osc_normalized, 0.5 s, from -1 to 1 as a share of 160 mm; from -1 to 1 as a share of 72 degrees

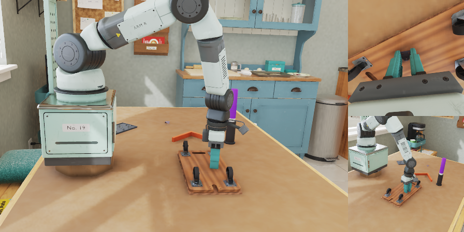R 433 -71 28, 0 0 -100, -28 -96 0, 22. Camera 144 -1026 453, 14 95 -26, 99 -14 4

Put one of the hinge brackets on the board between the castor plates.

[0.000, -0.217, 0.324, -0.002, -0.001, 0.050, 1.00]
